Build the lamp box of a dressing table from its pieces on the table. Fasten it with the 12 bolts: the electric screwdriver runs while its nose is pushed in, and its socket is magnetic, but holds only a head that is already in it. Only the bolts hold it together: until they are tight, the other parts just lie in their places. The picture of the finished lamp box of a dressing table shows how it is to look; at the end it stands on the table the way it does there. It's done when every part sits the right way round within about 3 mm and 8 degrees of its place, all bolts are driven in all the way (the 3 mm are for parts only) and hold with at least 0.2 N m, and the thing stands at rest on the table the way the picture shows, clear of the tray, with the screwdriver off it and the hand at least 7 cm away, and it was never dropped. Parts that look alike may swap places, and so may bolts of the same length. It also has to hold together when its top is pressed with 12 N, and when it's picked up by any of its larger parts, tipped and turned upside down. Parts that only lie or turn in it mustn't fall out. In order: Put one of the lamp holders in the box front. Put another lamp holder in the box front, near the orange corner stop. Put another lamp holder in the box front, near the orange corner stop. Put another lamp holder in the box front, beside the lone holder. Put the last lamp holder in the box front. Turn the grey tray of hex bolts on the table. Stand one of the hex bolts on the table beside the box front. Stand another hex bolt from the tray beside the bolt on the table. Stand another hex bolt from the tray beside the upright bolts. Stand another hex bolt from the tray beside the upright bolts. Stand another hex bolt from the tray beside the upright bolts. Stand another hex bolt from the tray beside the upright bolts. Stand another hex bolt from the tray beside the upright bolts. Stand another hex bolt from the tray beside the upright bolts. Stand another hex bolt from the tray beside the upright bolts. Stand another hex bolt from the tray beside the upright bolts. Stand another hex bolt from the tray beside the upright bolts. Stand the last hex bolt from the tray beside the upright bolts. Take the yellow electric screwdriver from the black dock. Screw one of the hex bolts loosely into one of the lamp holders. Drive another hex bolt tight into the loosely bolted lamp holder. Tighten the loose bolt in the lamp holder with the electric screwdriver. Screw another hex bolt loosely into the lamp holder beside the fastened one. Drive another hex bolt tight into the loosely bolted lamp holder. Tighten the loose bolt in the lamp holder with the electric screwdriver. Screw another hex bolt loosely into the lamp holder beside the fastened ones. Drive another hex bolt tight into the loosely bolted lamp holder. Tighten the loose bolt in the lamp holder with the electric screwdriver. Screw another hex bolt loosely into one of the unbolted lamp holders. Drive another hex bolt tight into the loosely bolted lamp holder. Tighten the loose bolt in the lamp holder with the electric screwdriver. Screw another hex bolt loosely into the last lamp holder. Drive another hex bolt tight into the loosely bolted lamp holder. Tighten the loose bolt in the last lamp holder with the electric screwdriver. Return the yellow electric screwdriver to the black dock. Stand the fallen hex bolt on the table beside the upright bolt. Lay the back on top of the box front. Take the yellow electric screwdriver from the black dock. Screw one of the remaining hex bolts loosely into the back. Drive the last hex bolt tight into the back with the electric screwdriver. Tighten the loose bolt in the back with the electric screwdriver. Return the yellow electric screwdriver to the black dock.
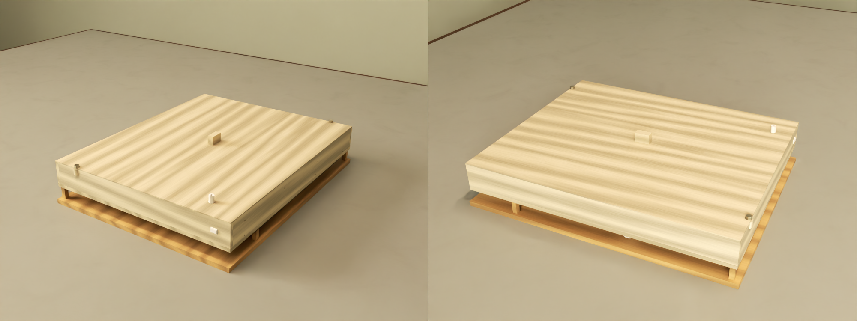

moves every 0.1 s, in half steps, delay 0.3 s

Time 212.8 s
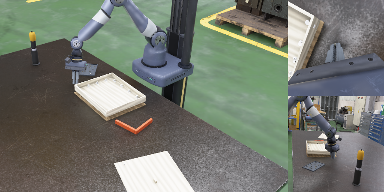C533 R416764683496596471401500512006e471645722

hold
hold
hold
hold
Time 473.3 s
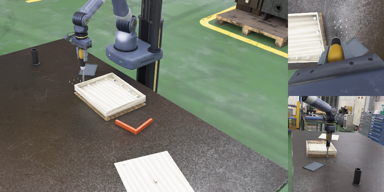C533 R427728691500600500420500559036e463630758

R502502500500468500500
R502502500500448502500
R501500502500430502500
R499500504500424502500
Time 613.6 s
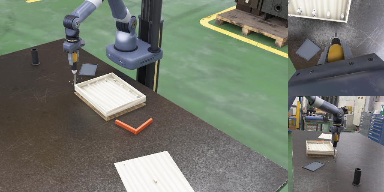C533 R417729682500600499447499415036e456637749

R500498502500586500500
R500498502500584500500
R500498502500582500500
R500498502500582500500
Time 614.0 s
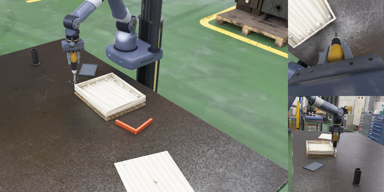C533 R417729682499600500406499466036e456637749

R500498502500578500500
R500498502500574500500
R500498502500550500500
R500500502500522500500
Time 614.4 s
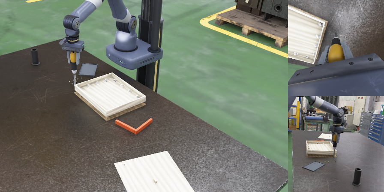C533 R416729681499600500404499528036e456638749

hold
hold
R501502502
hold
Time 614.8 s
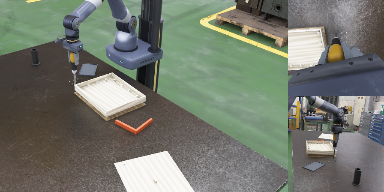C533 R416729681499600501421499561036e456638749

hold
hold
hold
hold
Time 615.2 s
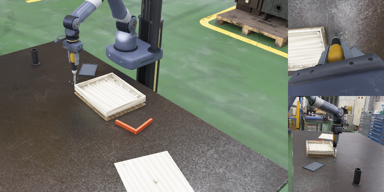C533 R416729681499600501421499561036e456638749

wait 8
R500498502
R500490502
R500484502
R501478502
R498478500
R491480494
R487486493
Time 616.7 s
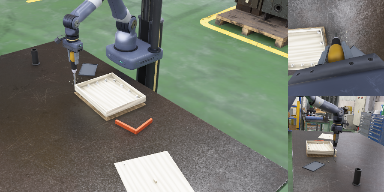C533 R416727681499600501421499561036e456638749

R493492496
hold
hold
hold
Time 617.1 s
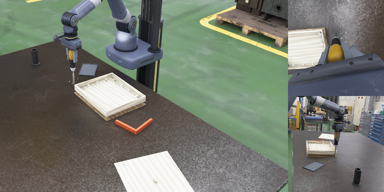C533 R414724680500600501421499561036e455638749

hold
hold
hold
hold
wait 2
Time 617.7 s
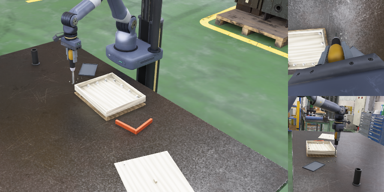C533 R414724680499600501421499561036e455638749

hold
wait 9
R501492504
R501486502
R503478503
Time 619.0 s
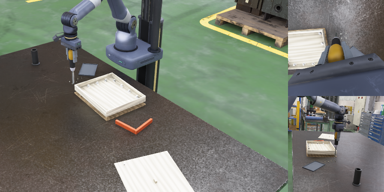C533 R414724680499600501421499561036e455638749

R510468502
R524458502
R543452500
R568456500
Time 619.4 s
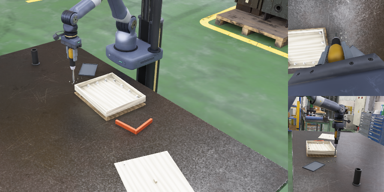C533 R415722680499600501421499561036e456637749

R586460500
R595466500
R592476502
R588494501
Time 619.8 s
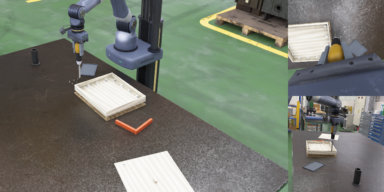C533 R426713679499600501421499561036e461634752

R574510499
R545526501
R518534502
R504530501
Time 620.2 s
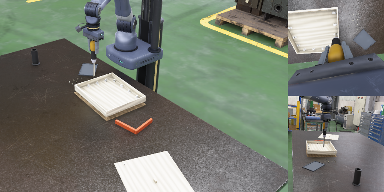C533 R446710679499600501421499561036e470629757

R500520502
R500510502
R500504502
hold
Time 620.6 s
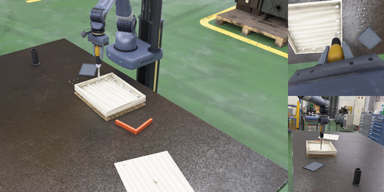C533 R450717678499600501421499561036e472630755

hold
R499496504
hold
hold
hold
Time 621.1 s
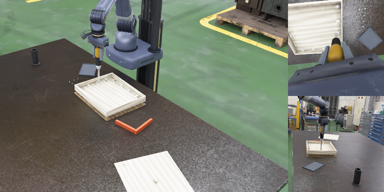C533 R450718678499600501421499561036e472630755

hold
hold
hold
hold
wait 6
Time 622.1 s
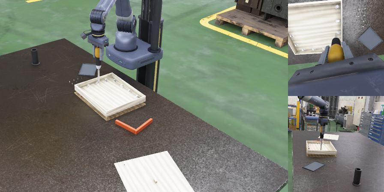C533 R450718678499600501421499561036e472630755

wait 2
R499498504
R497504505
R494508507
R497506505
R499504504
R500504502
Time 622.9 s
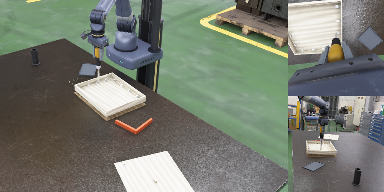C533 R450719679499600501421499561036e472630755

R500502502
hold
hold
hold
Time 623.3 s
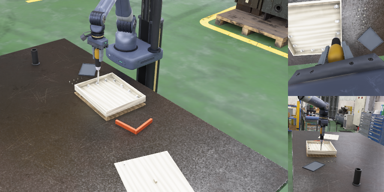C533 R450721679499600501421499561036e471630754

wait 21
R499500504
R501504506
R501508506
hold
R500498500
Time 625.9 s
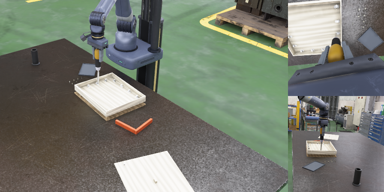C533 R450721679499600501421499561036e471630754

hold
R500496502
hold
hold
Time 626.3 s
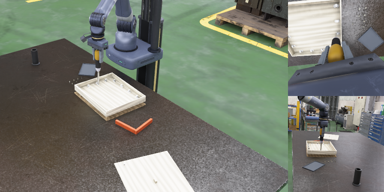C533 R450723679499600501421499561036e471631754

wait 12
R500500502
R497504503
R499504504
R500502502
hold
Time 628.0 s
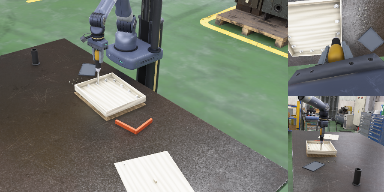C533 R450723679499600501421499561036e471631754

hold
R500506502
R500510502
hold
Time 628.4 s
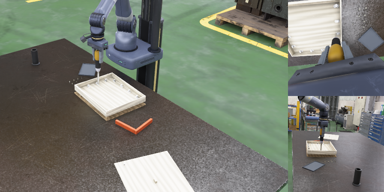C533 R450723679499600501421499561036e471631754

R500506502
hold
hold
hold
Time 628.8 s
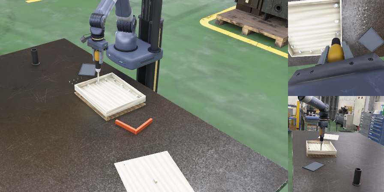C533 R450724679499600501421499561036e471631753

hold
R500502502
R501498502
hold
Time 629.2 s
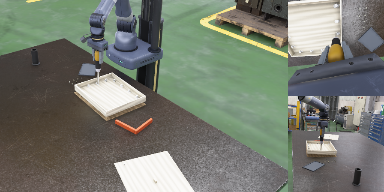C533 R450724679499600501421499561036e471631753

hold
R500502502
hold
hold
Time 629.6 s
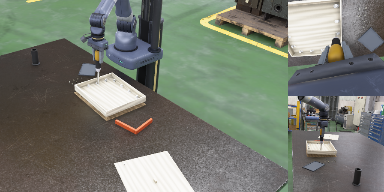C533 R450723679499600501421499561036e471631754

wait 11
R500504502
R500508502
R500510502
hold
hold
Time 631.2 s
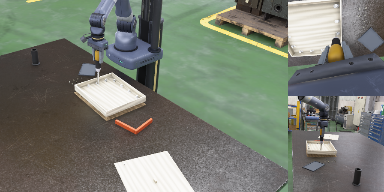C533 R450724679499600501421499561036e471631754

hold
R500502502
R500498502
R500498502
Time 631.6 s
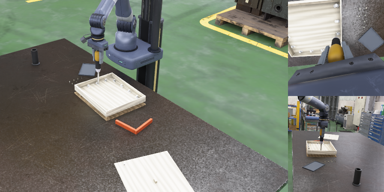C533 R450724679499600501421499561036e471631753

hold
hold
hold
hold
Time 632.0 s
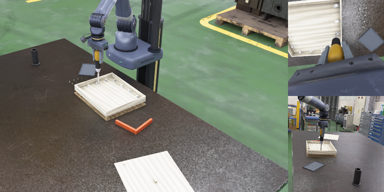C533 R450724679499600501421499561036e471631754

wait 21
R500498502
R500496502
R500486502
R500474502
R497456503
R491442504
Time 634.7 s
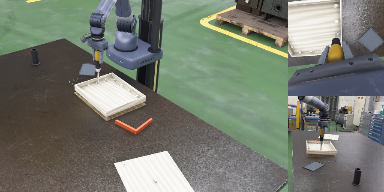C533 R450724679499600501421499561036e471631754

R466444512
R430468524
R408492531
R404510532
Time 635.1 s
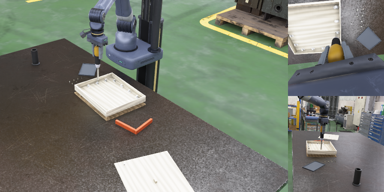C533 R449715680499600501421499561036e472629756

R409522529
R413530528
R433534523
R456538518
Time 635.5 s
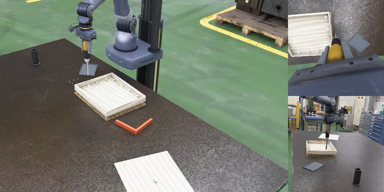C533 R431713685500600501421500561036e466629758

R477534511
R490524506
R497514503
R500506502
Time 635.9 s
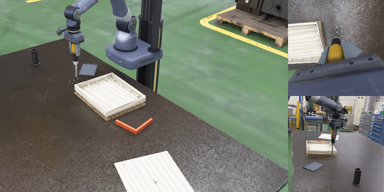C533 R416721690500600501421499561036e459632757

R500502502
hold
hold
hold
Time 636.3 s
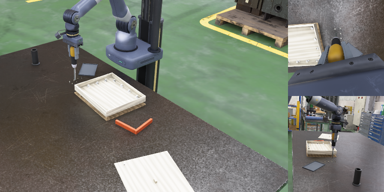C533 R415725690499600501421499561036e457633756

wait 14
R503498503
R505500503
R509502506
R509504506
R507504506
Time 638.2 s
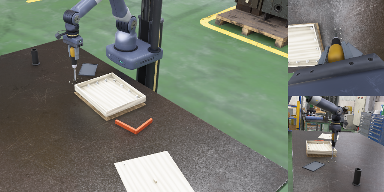C533 R415726691499600501421499561036e457633756

R503502503
R501500502
R501502502
R500502502
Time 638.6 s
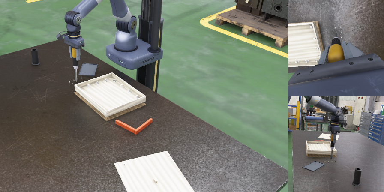C533 R417727691499600501421499561036e458633756

hold
hold
hold
hold
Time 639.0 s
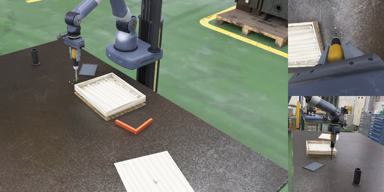C533 R417728691499600501421499561036e458633756

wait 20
R501500504
R501504504
R499504504498492500500
R500502502500478500500
R500500502500460500500
R500498502500442500500
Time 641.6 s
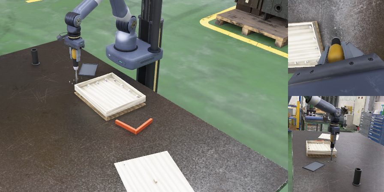C533 R417729691499600501421499561036e458633756

R500498502498428500500
R501498502500422500500
R501498502500418500500
R501498502500414500500
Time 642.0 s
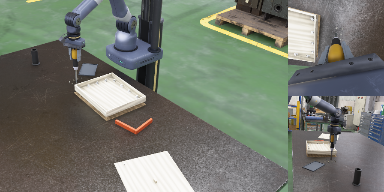C533 R417729691500600500404500529036e457633756

R500498502500414500500
R500498502500414500500
R500498502498412500500
R501496502498414500500
